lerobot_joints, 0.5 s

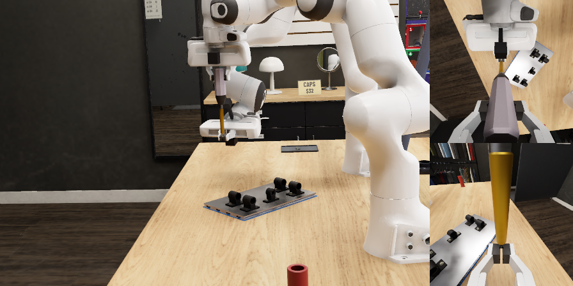R joints -5 15 9 143 102 70 22, 517 -158 173, 24 95 -20, 97 -24 0, 3. L joints 60 25 -16 80 8 76 -61, 520 -149 371, 0 -2 -100, -97 26 0, 33. Camera 285 1829 600, 13 -97 -22, -99 -12 -5
{"right_j1.pos": -4.9, "right_j2.pos": 14.7, "right_j3.pos": 9.1, "right_j4.pos": 143.3, "right_j5.pos": 101.6, "right_j6.pos": 70.2, "right_j7.pos": 21.5, "right_grip.pos": 3, "left_j1.pos": 60.2, "left_j2.pos": 24.6, "left_j3.pos": -16.1, "left_j4.pos": 79.9, "left_j5.pos": 7.8, "left_j6.pos": 76.1, "left_j7.pos": -61.3, "left_grip.pos": 41}

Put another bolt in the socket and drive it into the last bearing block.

{"right_j1.pos": -4.9, "right_j2.pos": 14.7, "right_j3.pos": 9.1, "right_j4.pos": 143.3, "right_j5.pos": 101.7, "right_j6.pos": 70.3, "right_j7.pos": 21.5, "right_grip.pos": 0, "left_j1.pos": 62.0, "left_j2.pos": 24.8, "left_j3.pos": -18.4, "left_j4.pos": 80.1, "left_j5.pos": 8.7, "left_j6.pos": 75.9, "left_j7.pos": -39.4, "left_grip.pos": 28}
